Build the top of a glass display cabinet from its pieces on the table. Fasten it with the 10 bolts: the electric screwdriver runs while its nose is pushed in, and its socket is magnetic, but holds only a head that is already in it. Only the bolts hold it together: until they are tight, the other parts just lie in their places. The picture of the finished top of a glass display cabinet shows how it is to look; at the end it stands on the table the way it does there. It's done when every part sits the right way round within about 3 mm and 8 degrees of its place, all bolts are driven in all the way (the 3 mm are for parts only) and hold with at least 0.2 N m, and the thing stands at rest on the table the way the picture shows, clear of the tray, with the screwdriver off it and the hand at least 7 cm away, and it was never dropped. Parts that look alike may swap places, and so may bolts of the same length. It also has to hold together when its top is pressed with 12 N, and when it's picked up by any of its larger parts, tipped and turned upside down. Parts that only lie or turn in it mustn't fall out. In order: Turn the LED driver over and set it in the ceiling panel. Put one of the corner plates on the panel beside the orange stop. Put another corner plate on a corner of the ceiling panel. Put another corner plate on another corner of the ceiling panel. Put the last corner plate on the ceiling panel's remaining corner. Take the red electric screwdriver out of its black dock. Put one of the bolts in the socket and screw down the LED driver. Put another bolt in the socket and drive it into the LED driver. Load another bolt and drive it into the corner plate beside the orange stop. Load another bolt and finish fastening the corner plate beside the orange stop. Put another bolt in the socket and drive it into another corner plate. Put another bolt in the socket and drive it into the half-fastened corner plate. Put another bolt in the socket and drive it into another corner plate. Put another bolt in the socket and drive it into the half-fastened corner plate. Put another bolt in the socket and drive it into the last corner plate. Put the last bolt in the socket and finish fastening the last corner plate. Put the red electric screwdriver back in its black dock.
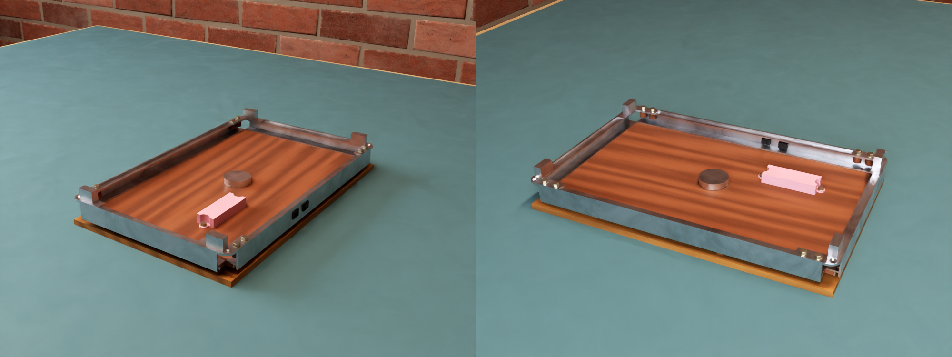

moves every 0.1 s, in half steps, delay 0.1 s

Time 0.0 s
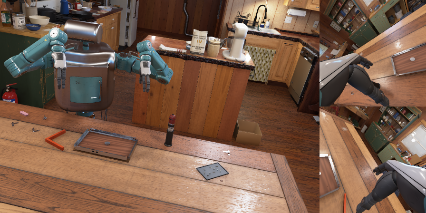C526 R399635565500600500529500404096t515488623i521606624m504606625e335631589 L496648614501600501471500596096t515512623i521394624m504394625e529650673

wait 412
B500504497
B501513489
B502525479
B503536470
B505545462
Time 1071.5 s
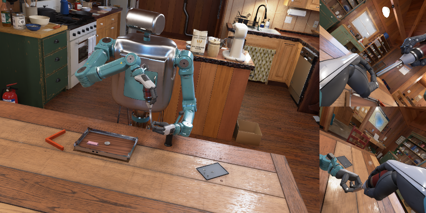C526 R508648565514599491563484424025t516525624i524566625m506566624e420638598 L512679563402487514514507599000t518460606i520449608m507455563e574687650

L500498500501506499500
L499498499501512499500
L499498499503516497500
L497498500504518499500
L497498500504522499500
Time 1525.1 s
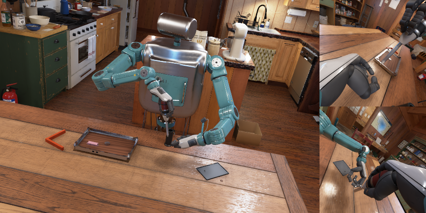C526 R527658553517598489568480430025t516525624i524566625m506566624e440642603 L544694551455554571572475564001t518465606i518441608m506457572e621668593

R407538492496496498500e433500566 L408536532439474445500
R405540494494494500500 L412534528442476447500
R405542497494494500500 L421534523446476452500
R404542498493496498500 L431532522451478458500
R407542498493496498500 L441528521459482464500
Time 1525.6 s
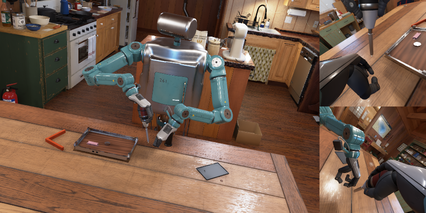C526 R500670551520597485571475435025t516525624i524566625m506566624e420643624 L520707557486597519543489590002t518466607i518440608m507457574e604673595

R414542500494496500500 L455522516469486472500
R422540497494496500500 L477510507
R435540497494498500500 L494504503495498494500
R452538498494498500500
R469536501
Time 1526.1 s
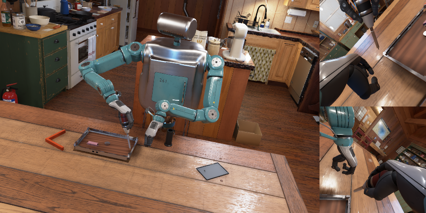C526 R480681550521596480573471438025t516525624i524566625m506566624e414643636 L513710559501600500534500594002t518466607i518440608m507457574e593674596

R484532501
R496526498
R501514499
hold
hold
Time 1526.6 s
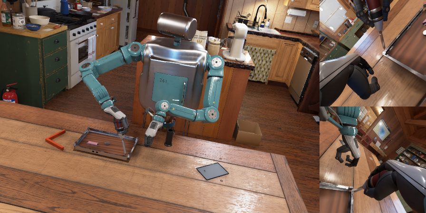C526 R477688550521595479573470439025t516525624i524566625m506566624e415645637 L513710559501600500535500594002t518466607i518440608m507457574e594674596

hold
hold
hold
hold
hold
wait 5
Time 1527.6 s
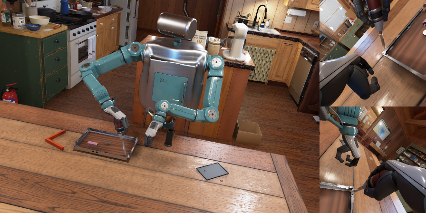C526 R477688550521595479573470439025t516525624i524566625m506566624e415645637 L513710559502600500535500594002t518466607i518440608m507457574e594674596

hold
hold
hold
hold
hold
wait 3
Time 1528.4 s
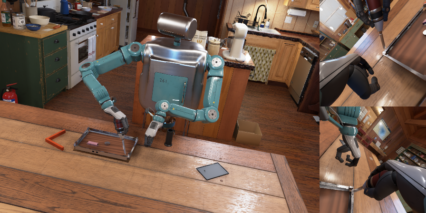C526 R477688550521595479573470439025t516525624i524566625m506566624e415645637 L513710559502600500535500594002t518466607i518440608m507457574e594674596

hold
hold
hold
hold
hold
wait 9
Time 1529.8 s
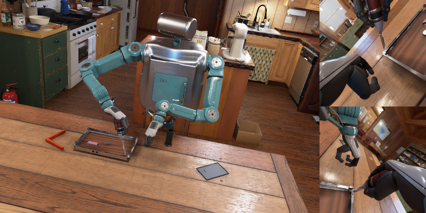C526 R477688550521595479573470439025t516525624i524566625m506566624e415645637 L513710559502600500535500594002t518466607i518440608m507457574e594674596

hold
hold
hold
hold
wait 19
R503502500499500499500
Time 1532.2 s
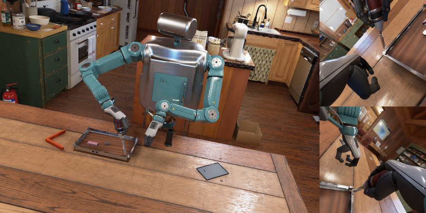C526 R477688550521595479573470439025t516525624i524566625m506566624e415645637 L513710559502600500535500594002t518466607i518440608m507457574e594674596

R506506500497500500500
R506508500497500500500
R504506502i498487496
R503504500
R501502499
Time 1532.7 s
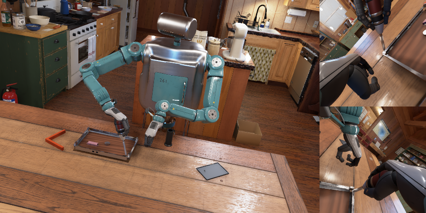C526 R478690550522595478573469440025t516525624i524566625m506566624e415646637 L513710559502600500535500594002t518466607i518440608m507457574e594674596

R500502500
hold
R499500501
R499502501
hold
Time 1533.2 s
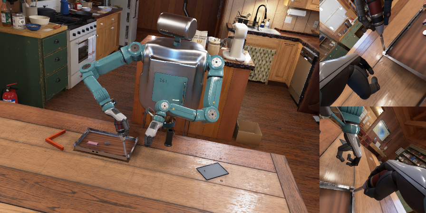C526 R478691550522595478573469440025t516526624i524566625m506566624e416647637 L513710559502600500535500594002t518466607i518440608m507457574e594674596

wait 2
R499502501
R497502503
hold
R506498497504500504500
R512496492509500510500
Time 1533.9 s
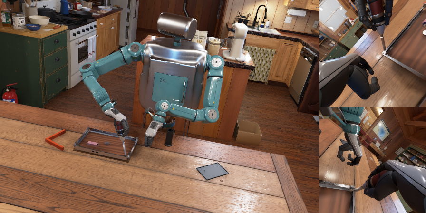C526 R477691550522595477573469440025t516526624i524566625m506566624e415647637 L513710559502600500535500594002t518466607i518440608m507457574e594674596

R521492484515500516500
R527490476519500521500
R530492473520500525500
R530492473520500525500e535484428
R527492479516500521500 L500498500
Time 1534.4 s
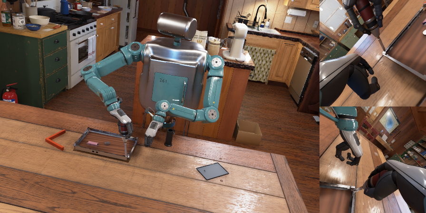C526 R482690546507599490576488437025t516525624i524566625m506566624e421646625 L513711559502600500535500594002t518466607i518440608m507457574e593674596

R518494484512500513500
R510498491507500507500
hold
hold
hold
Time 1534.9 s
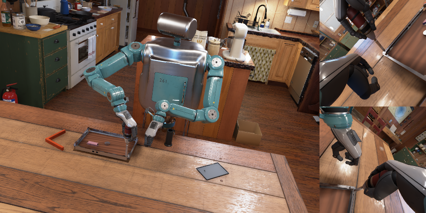C526 R486690543495600500577503436025t516525624i524566625m506566624e427643615 L513710559502600500535500594002t518466607i518440608m507457574e593674596

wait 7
R500500500
R501502501
R501504501
R500504500
hold
hold
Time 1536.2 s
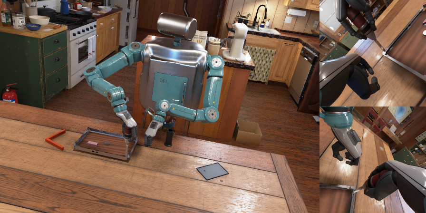C526 R486690543496600500577503436025t516525624i524566625m507566624e427643615 L513710559502600500535500594002t518466607i518440608m507457574e593674596

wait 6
R500506500
R501510501
R501512501
R501512501
R500514500
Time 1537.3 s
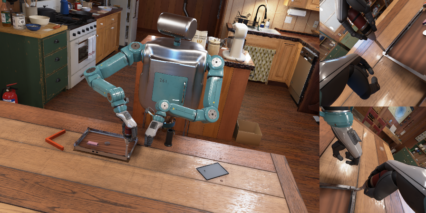C526 R486691543495600499577503436025t516525624i524566625m507566624e427644615 L513710559501600500535500594002t518466607i518440608m507457574e593674596

R500514500
R500514500
hold
hold
hold
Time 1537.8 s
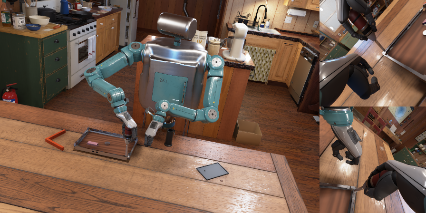C526 R486691543495600499577503436025t516525624i524566625m507566624e427644615 L513710559501600500535500594002t518466607i518440608m507457574e593674596

hold
R500514500
hold
hold
R499514501
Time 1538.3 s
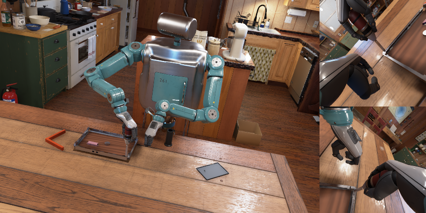C526 R486691543495600500577503436025t516525624i524566625m507566624e427644615 L513710559501600500535500594002t518466607i518440608m507457574e593674596

hold
hold
hold
hold
hold
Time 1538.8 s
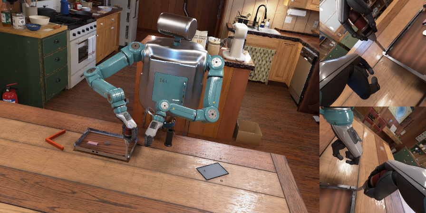C526 R486692543495600500577503436025t516525624i524566625m507566624e427644615 L513710559501600500535500594002t518466607i518440608m507457574e593674596

hold
hold
hold
hold
hold
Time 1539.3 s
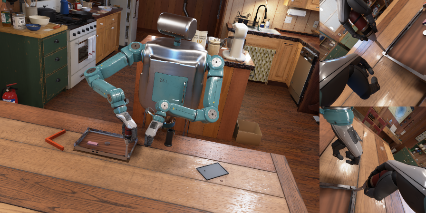C526 R486692543495600500577503436025t516525624i524566625m507566624e427644615 L513710559501600500535500594002t518466607i518440608m507457574e593674596

hold
hold
hold
hold
hold
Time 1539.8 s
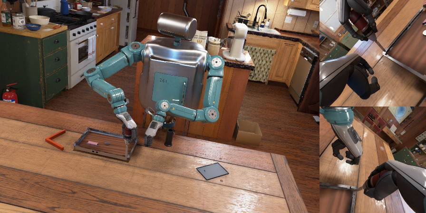C526 R486692543495600500577503436025t516525624i524566625m507566624e427644615 L513710559501600500535500594002t518466607i518440608m507457574e593674596

hold
hold
Rt509534487i498490497
Rt508534487
hold
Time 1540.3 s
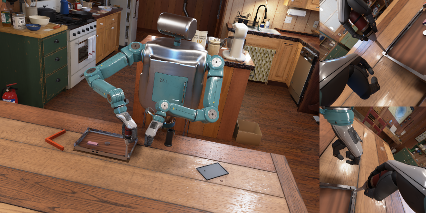C526 R486692543496600499577503436026t515525624i524565625m507566624e427644615 L513710559501600500535500594002t518466607i518440608m507457574e593674596

hold
Ri498488496
hold
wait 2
R499506501
R499502501
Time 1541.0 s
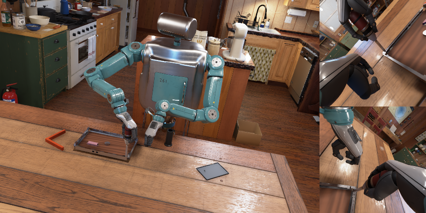C526 R486692543496600499577503436026t515525624i524565625m507566624e427644615 L513710559501600500535500594002t518466607i518440608m507457574e593674596

R497500503499500499500
R493500507495500494500
R485502513489500488500
R479504516485500481500
R476506519483500478500
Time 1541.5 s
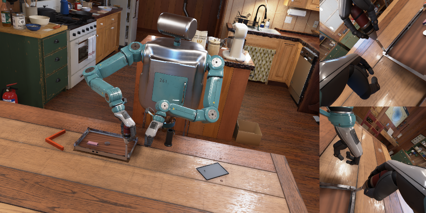C526 R484691544501600494577495436026t516525624i524565625m507566624e424645619 L513710559501600500535500594002t518466607i518440608m507457574e593674596

R475508520483500478500
R478508520483500481500
R479510519484500482500
R481510517487500482500
R482510516489500485500
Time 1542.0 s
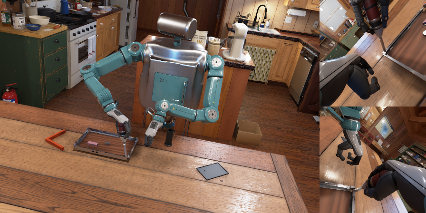C526 R479692549520595478574471440026t516525624i524565625m507566624e416647635 L513710559501600500535500594002t518466607i518440608m507457574e593674596

R485508513491500490500
R490504509495500494500
R494500505t504534487
R497496503501500499500
R497492503
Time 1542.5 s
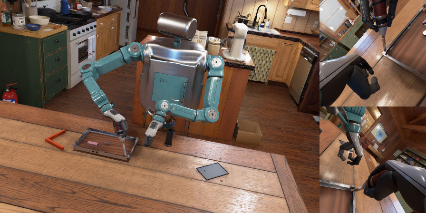C526 R477693551525593474572464441026t517525624i524566625m507566624e415647640 L513710559502600500535500594002t518466607i518440608m507457574e593674596

R499488501
R500484500
R501486499
hold
hold
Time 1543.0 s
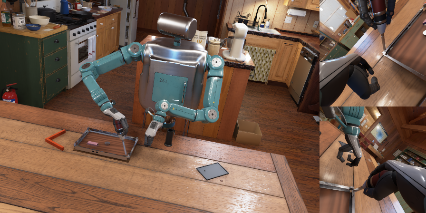C526 R477690551526593474572464441026t517525624i524566625m507566624e415646640 L513710559502600500535500594002t518466607i518440608m507457574e593674596

hold
hold
hold
Rt502534487
Rm499487495
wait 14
Rt502534487
hold
hold
hold
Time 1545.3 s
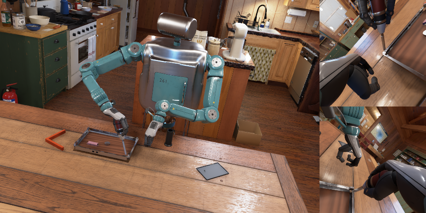C526 R477690551526593474572464441026t516525624i524566625m506566624e415646640 L513710559502600500535500594002t518466607i518440608m507457574e593674596

hold
hold
hold
Rt502533487
hold
hold
hold
hold
hold
hold
Rt501534487
hold
Rt502533487
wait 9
Rm500486494
hold
hold
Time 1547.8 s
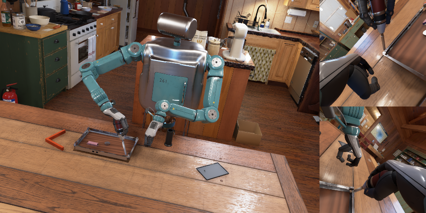C526 R477690551526593474572464441026t515525624i524566625m506566624e415646640 L513710559502600500535500594002t518466607i518440608m507457574e593674596

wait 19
Rt503534487
hold
hold
hold
hold
hold
hold
hold
hold
hold
hold
hold
hold
hold
hold
hold
hold
hold
hold
Rt504534487
hold
hold
hold
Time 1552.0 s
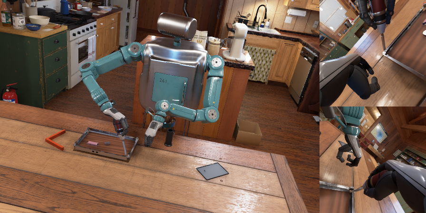C526 R477690551526593474572464441026t516525624i524566625m506566624e415646640 L513710559502600500535500594002t518466607i518440608m507457574e593674596

hold
Rt502534487
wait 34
Rt502533487
hold
hold
hold
hold
R504486502 L504490499501504501500
R510464502501500501500 L512472495504510502500
R527450503504502504500t501534487 L526468484510522502500t499494500i500505500
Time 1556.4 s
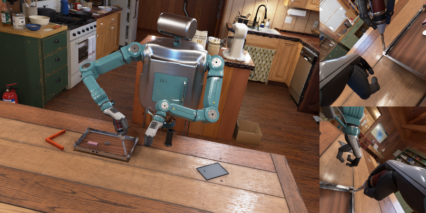C526 R477688551526593475572464441026t516525624i524566625m506566624e414645639 L514709559501600501537499593002t518466607i518440608m507457574e595673595

R547448504507502507500 L545478473517540504500
R566452502508502509500 L563492462522556507500i501505500
R581454500509502510500 L579504456525568510500i501505500
R591456502509504510500 L586514452526572514500t500498500
R593454505509504510500e542498421 L589520449523568517500t500497500i500503500
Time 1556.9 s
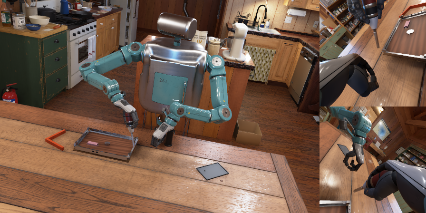C526 R492676552518596480573474437026t515525624i524566625m506566624e419644627 L529706551501598518574487566000t517460607i519447608m507457574e615664587

R590454505509504510500t503534487 L587526451517562519500t501499499i500502499
R588452502511502512500 L584530456515556519500t501496497i501504497m500500497
R588450502511502509500 L578530464510548518500i501505497
R588448504510504508500 L571530471505538514500m500500497
R585448504508504509500 L561528475502530511500m500500497
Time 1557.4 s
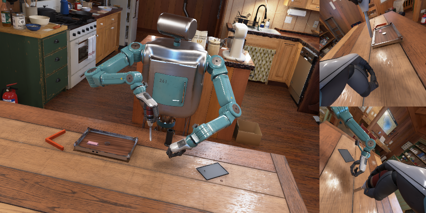C526 R514666552509599488573485433026t515525624i524566625m506566624e431642609 L549712541499595531597494523000t518459606i520448608m507457572e618660584

R582448504508502509500 L551526481502526509500m500500497
R578446505508502509500 L535518488501518504500m500500497
R573448509507502507500 Lm500500497
R569448511505502506500 Lm500500497
R562450509505502506500 L500500500
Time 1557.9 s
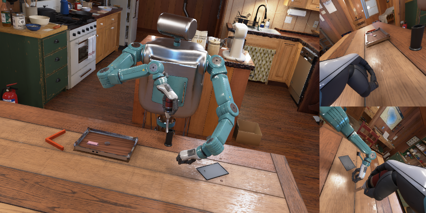C526 R536651554500600496572497430026t515525624i524566625m506566624e455631590 L561718537498594534600501504000t518459606i519449608m507456567e613658581

R554456506505502506500 L501500499500500500500m500499498
R546462507
R532474506501500501500
R514486504 L499500501
hold
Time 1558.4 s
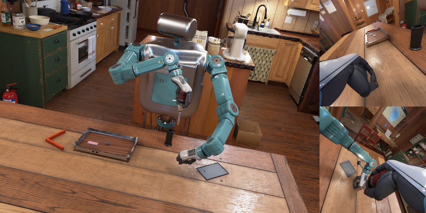C526 R548642556496600499571502430026t515525624i524566625m506566624e467623586 L561718537498594534600501504000t518459606i519449608m507455565e613657581

hold
R500498500500500500500
hold
B500503500
B500513500
B500528500
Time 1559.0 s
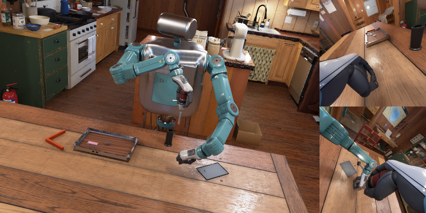C526 R548642556496600499571502430026t515525624i524566625m506566624e469623586 L561718537498594534600500504000t518459606i519449608m507455565e615657580

B501542500
B501550500
Rt504534487 B501549500
B501541499
B500527499
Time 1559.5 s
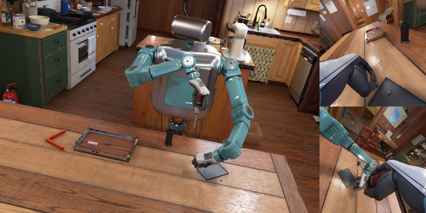C526 R573642552496600499571503430026t516525624i524566625m506566624e493623581 L585718533498594534600501504000t518459606i519449608m507455565e639657576

B500511500
hold
hold
hold
hold
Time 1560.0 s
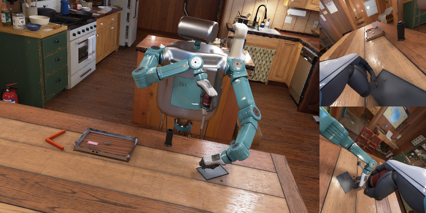C526 R576642551496600499571502430025t516525624i524566625m506566624e496623581 L589718532498594534600500504000t518459606i519449608m507455565e642657575

hold
hold
hold
Rt502534487
hold
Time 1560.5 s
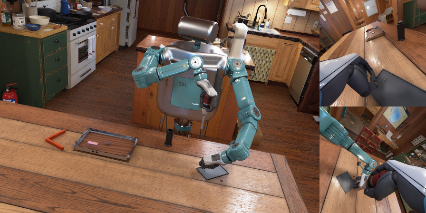C526 R577642551496600499571502430025t516525624i524566625m506566624e496623581 L589718532498594534600501504000t518459606i519449608m507455565e642657575

hold
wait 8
Ri498488497 L500506500
L501514499
L501522499
Ri498487496 L503524497
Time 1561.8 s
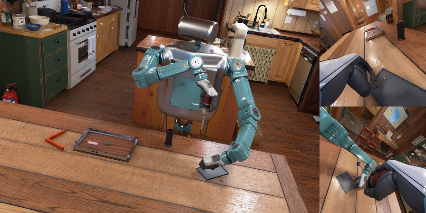C526 R577642551496600499571502430026t516525624i524566625m506566624e496623581 L590719532498594534600501504000t518459606i519449608m507455565e641658575

L503520500
hold
hold
hold
hold
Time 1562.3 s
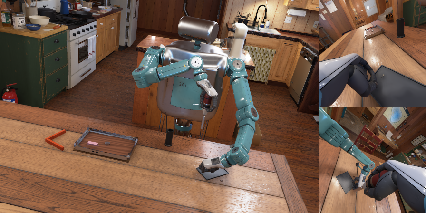C526 R577642551496600499571502430026t516525624i523566625m506566624e496623581 L590723532498594534600501504000t518459606i519449608m507455565e639658575

hold
hold
hold
Rt502533487
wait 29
Ri498488496
hold
hold
hold
hold
hold
hold
hold
hold
hold
hold
hold
hold
hold
hold
L498502504499504501500
L498504507499506501500
L497506508500508500500
L497508508500508500500
L495508507500508500500
L498508507500506500500
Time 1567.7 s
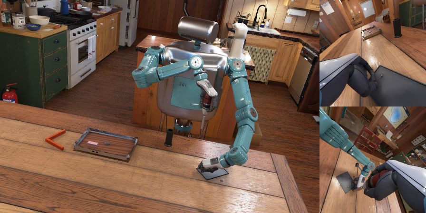C526 R577642551496600499571502430026t516525624i523566625m506566624e496623581 L590724533499594533600501499000t518459606i519449608m507455565e638658575

L498506504500506500500
L501508504
L500508503
Rt501533487 L498510504499502499500
L499508501
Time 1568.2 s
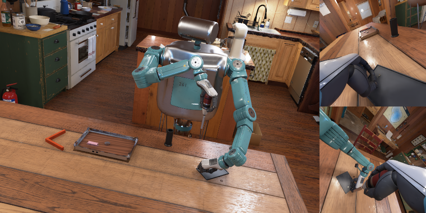C526 R577642551496600499571502430026t516525624i523566625m506566624e496623581 L590726534501594533600501495000t518459606i519449608m507455565e636659575

L500498500500500500500
Rt502533487
hold
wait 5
L499500501
L498502504
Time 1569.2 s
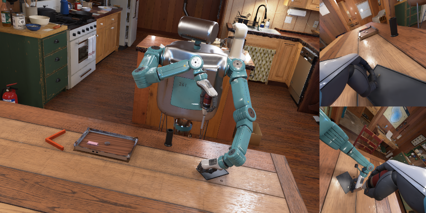C526 R577642551496600499571502430026t515525624i523566625m506566624e496623581 L589727535501594533600501494000t518459606i519449608m507455565e636659575

L500506508500502500500
L501506513
L502502514
L503500516
L502500514
